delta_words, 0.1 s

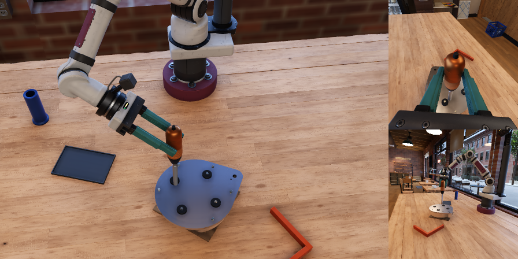R -42 719 563, 82 50 -27, -31 -1 -95, 35. Camera 954, 0 77 64, 100 0 0

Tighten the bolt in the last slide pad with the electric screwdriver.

R left 1 up 8 away 3 tipaway 0 close 10
